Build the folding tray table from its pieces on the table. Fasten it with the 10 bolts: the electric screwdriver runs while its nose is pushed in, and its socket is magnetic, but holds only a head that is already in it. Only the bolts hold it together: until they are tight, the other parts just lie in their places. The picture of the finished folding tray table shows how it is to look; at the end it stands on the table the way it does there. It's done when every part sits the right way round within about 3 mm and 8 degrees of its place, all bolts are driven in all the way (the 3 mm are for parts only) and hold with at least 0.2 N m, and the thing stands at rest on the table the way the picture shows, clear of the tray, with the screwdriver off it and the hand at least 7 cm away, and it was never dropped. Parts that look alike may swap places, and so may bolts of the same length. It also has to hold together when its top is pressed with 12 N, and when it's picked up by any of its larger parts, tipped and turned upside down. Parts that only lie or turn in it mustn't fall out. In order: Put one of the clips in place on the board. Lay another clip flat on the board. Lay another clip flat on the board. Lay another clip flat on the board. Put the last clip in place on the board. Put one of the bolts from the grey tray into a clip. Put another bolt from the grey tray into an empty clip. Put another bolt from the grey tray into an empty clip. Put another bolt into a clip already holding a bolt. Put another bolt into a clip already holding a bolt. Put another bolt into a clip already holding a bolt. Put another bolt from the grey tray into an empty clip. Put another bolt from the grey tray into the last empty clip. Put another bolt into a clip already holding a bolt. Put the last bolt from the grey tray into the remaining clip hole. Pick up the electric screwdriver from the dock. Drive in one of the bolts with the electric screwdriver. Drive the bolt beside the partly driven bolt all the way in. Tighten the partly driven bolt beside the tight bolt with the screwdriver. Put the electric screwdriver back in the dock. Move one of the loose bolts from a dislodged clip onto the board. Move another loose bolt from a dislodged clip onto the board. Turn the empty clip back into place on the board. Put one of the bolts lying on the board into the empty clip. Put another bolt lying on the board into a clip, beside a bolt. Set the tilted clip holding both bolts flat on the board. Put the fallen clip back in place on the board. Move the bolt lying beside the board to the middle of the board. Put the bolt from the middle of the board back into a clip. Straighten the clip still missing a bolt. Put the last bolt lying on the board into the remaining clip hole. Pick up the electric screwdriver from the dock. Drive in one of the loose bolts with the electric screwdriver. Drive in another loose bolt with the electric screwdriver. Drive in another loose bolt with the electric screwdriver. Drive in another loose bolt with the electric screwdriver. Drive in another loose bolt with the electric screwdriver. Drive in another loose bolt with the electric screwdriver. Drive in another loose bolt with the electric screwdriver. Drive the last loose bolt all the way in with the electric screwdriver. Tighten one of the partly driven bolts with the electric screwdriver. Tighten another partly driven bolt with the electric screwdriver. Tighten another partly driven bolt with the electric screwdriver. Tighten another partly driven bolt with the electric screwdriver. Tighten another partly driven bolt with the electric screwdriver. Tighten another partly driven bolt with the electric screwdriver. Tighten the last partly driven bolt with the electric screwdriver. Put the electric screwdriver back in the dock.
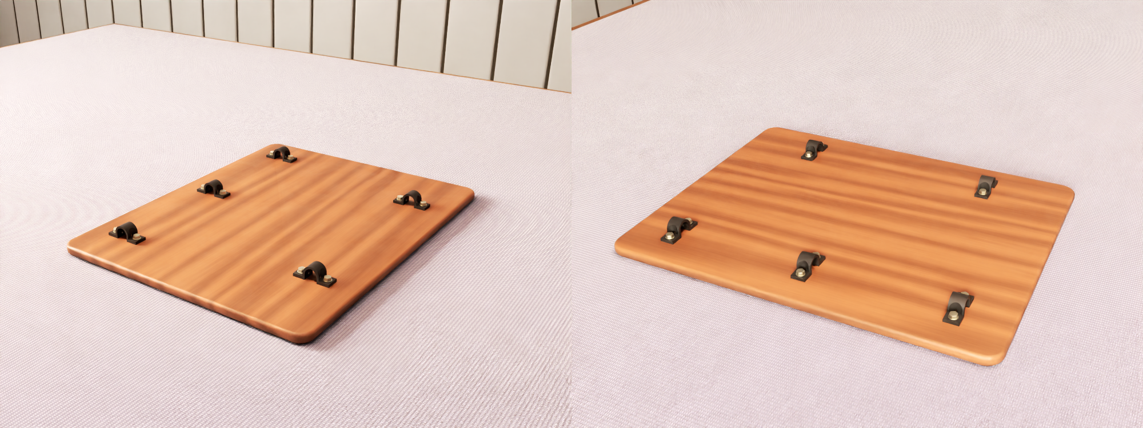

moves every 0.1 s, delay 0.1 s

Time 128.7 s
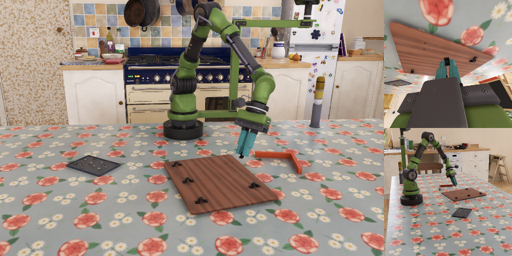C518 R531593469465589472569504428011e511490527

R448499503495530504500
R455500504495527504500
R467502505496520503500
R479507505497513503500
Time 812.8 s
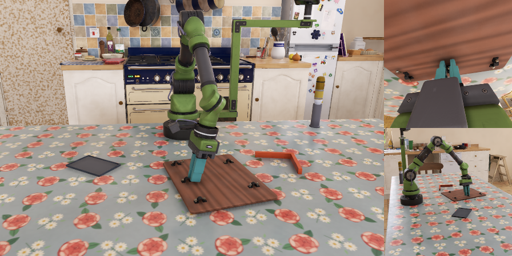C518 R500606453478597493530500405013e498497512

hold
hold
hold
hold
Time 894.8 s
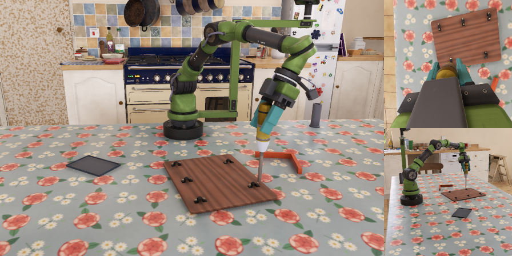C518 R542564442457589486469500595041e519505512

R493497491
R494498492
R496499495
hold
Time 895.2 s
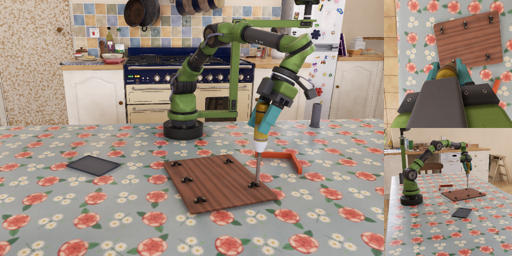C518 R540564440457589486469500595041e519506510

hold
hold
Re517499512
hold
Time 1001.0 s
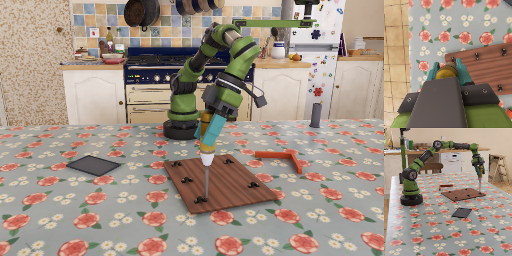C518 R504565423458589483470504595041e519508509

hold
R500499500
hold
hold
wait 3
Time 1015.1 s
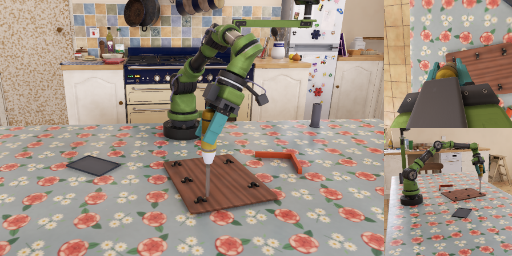C518 R505564422458589483470504595041e519509509

R502503509
R501504507
R501504503
R500504501
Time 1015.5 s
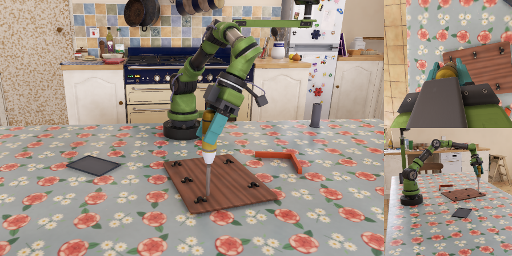C518 R506566425458589483470504595041e520505512

R500504500
R500502500
R499500499
hold
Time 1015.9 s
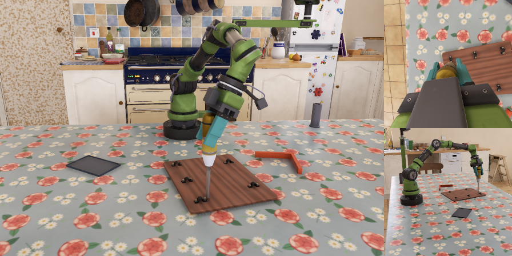C518 R506567425458589483470504595041e520506512

R499499499
R499499499
hold
hold
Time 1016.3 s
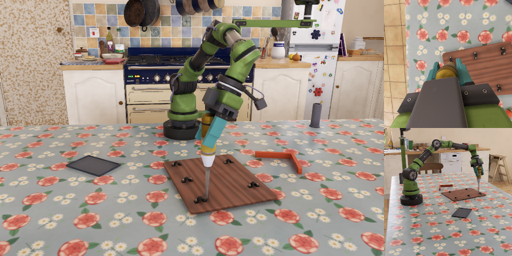C518 R505567425458589483470504595041e520506511

hold
hold
hold
hold
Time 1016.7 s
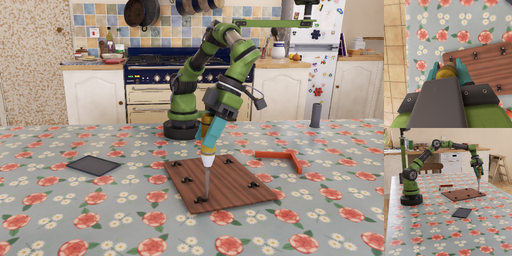C518 R505567425458589483470504595041e520506511

hold
hold
hold
hold
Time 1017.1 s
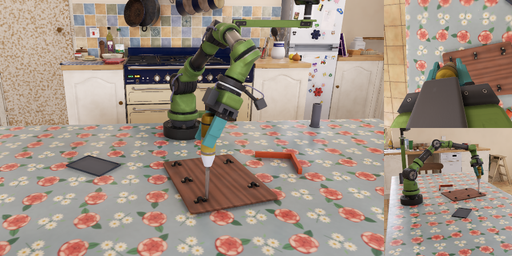C518 R505567425458589483470504595041e520506511

hold
hold
hold
hold
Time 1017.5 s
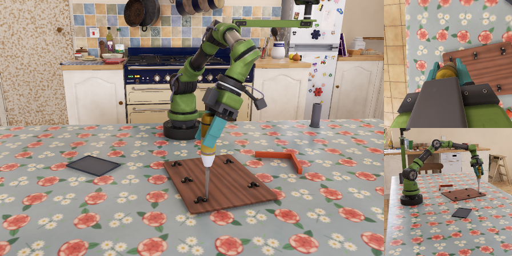C518 R505567425458589483470504595041e520506511

hold
hold
hold
hold
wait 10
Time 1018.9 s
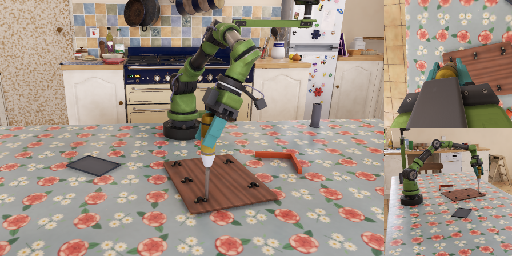C518 R505567425458589483470504595041e520506511

hold
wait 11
R501499501
R502499501
R503499500
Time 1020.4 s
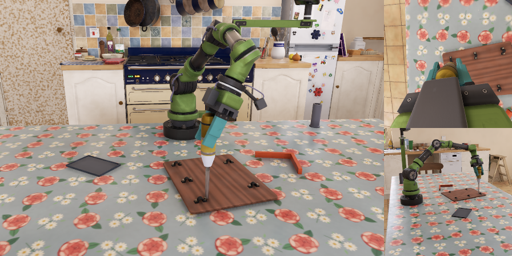C518 R505567425458589483470504595041e520506512

R504500499
R503501498
R502501497
R500501498
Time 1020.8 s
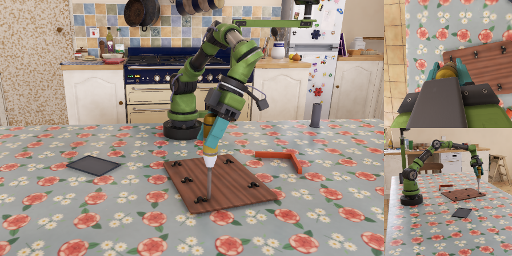C518 R506568425458589483470504595041e521507511

R500501499
R499500499
R499499499
R498499500
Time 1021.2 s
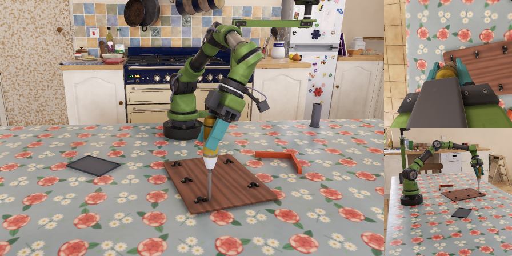C518 R506568424458589483470504595041e521508510

R498499500
hold
hold
hold
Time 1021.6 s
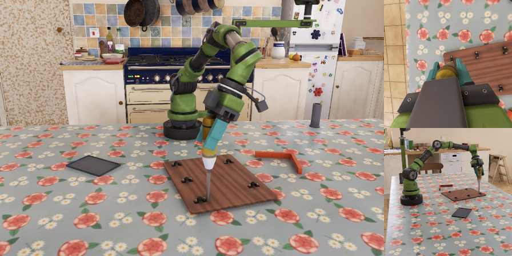C518 R506568424458589483470504595041e520507510

hold
hold
hold
hold
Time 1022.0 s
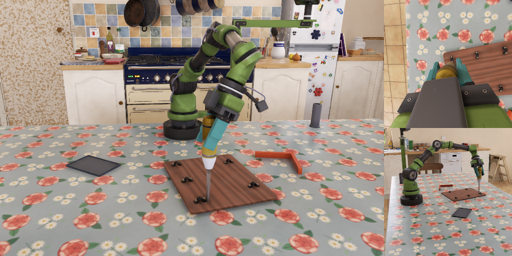C518 R506568424458589483470504595041e520507510

hold
hold
hold
hold
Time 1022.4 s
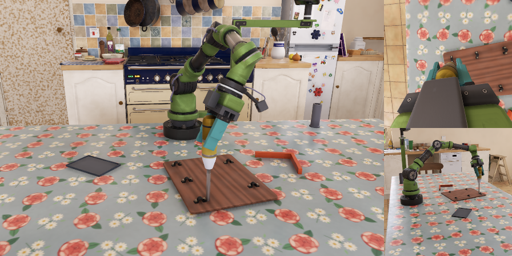C518 R506568424458589483470504595041e520507510

hold
hold
hold
hold
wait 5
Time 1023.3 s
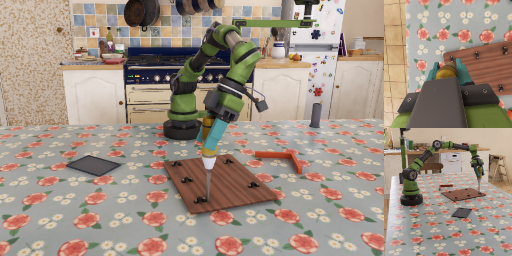C518 R506568424458589483470504595041e520507510

hold
hold
hold
hold
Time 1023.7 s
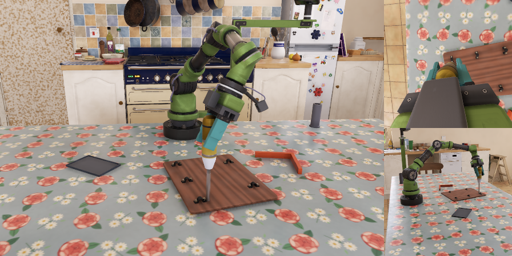C518 R506568424458589483470504595041e520507510

hold
hold
hold
hold
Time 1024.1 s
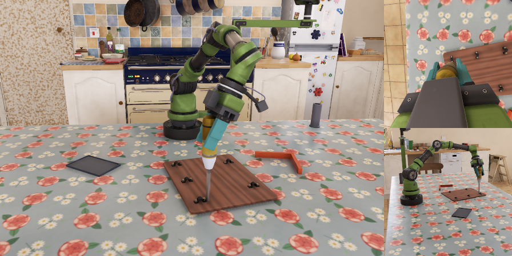C518 R506568424458589483470504595041e520507510

hold
hold
hold
hold
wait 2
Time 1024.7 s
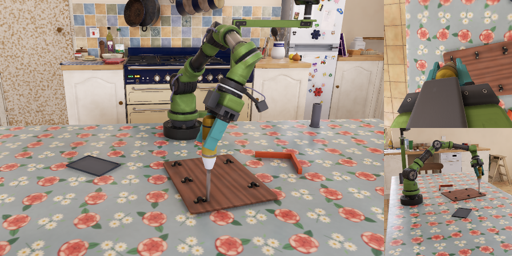C518 R506568424458589483470504595041e520507510

hold
hold
hold
hold
hold
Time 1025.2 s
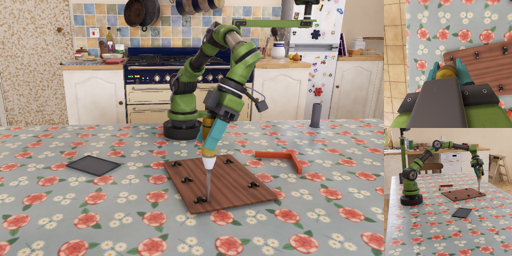C518 R506568424458589483470504595041e520507510

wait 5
R499499500
hold
hold
hold
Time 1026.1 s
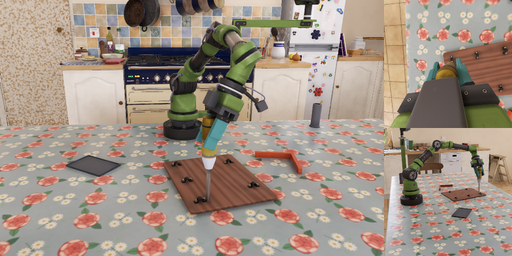C518 R505568424459589483470504595041e520507510

hold
hold
hold
hold
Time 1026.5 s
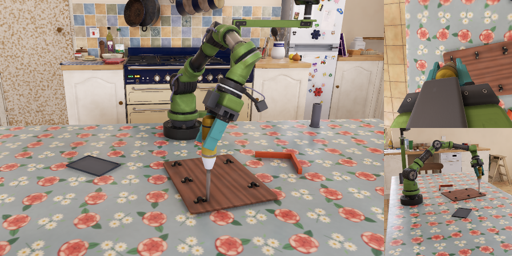C518 R505568424459589483470504595041e520507510

hold
hold
hold
hold
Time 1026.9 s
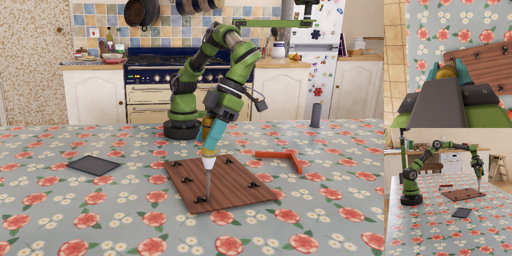C518 R505568424459589483470504595041e520507510

hold
hold
hold
hold
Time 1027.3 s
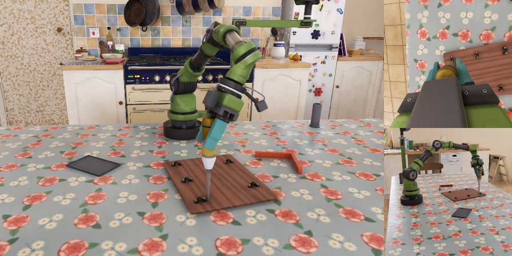C518 R505568424459589483470504595041e520507510

hold
hold
hold
hold
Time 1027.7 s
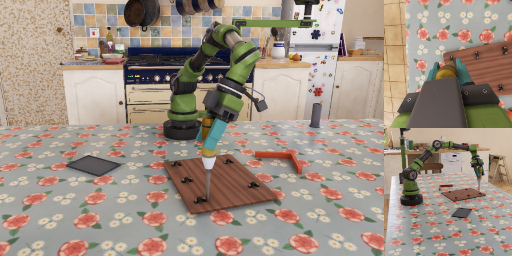C518 R505568424459589483470504595041e520507510

hold
hold
hold
hold
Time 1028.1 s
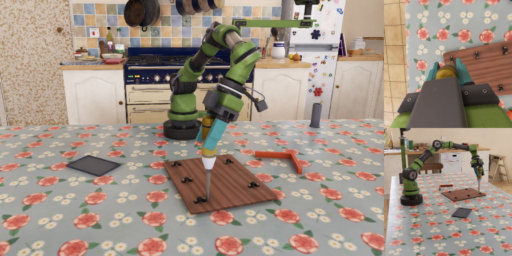C518 R505568424459589483470504595041e520507510

hold
hold
hold
hold
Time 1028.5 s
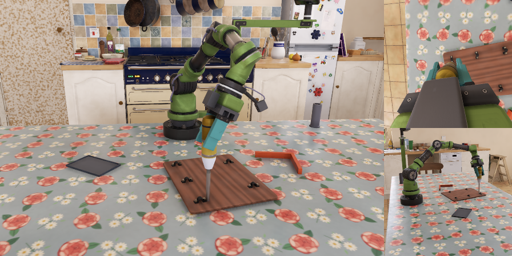C518 R505568424459589483470504595041e520507510

hold
hold
hold
hold
hold
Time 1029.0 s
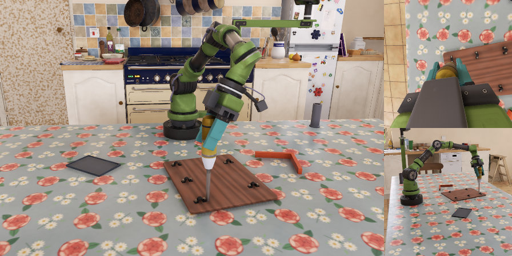C518 R505568424459589483470504595041e520507510

hold
hold
hold
hold
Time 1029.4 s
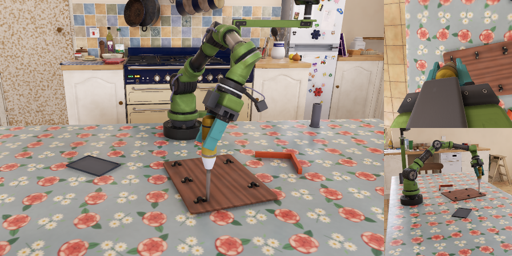C518 R505568424459589483470504595041e520507510

hold
hold
hold
hold
hold
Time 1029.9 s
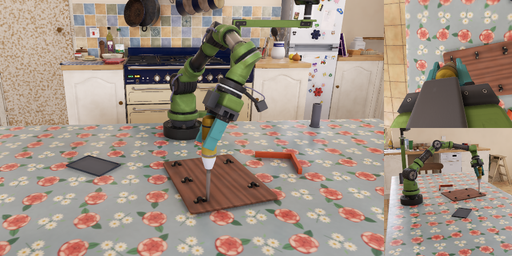C518 R505568424459589483470504595041e520507510

hold
hold
hold
hold
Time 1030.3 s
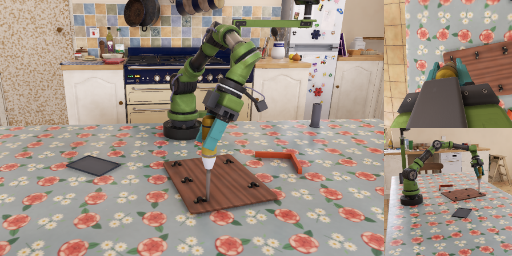C518 R505568424459589483470504595041e520507510

R501499500
R502498500
R503498501
R503496501
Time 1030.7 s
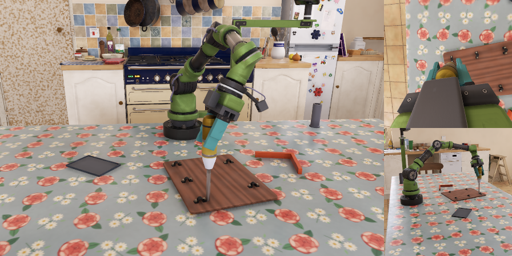C518 R506568424458589483470504595041e521507510

R502494501
R501492500
R500492498
R498492496
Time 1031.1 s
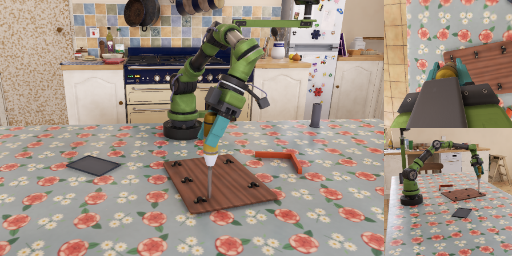C518 R506566424458589483470504595041e520507510

R497493494
R496495492
R496497492
R498498494
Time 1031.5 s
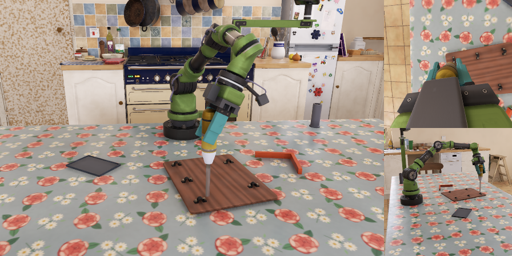C518 R505564421458589483470504595041e519510508

hold
R500499499
hold
hold
hold
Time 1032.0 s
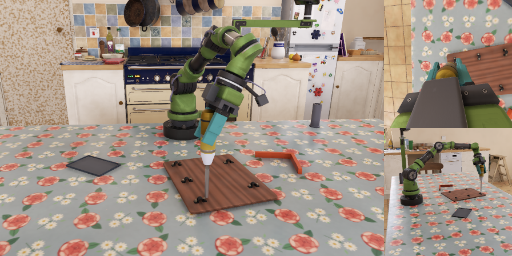C518 R504564420458589483470504595041e519510507

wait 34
R499500502
R498501505
R498501507
R498501507
R498502505
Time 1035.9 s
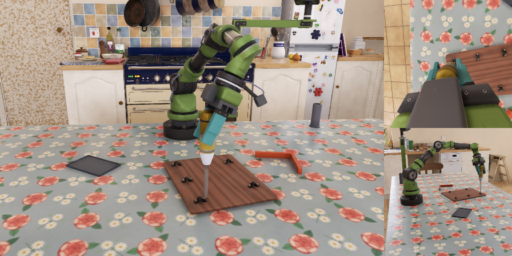C518 R504565422458589483470504595041e519508509

R499503502
R500503501
R500504501
R500503500
